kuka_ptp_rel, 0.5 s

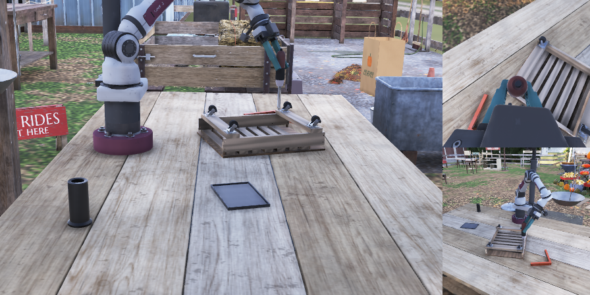R joints -42 44 69 -62 82 76, 472 237 211, 42 -40 -82, -69 -72 0, 29. Camera 271 -1607 475, 1 96 -28, 100 0 2

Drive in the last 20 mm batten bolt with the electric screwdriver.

GRIP(0.0)
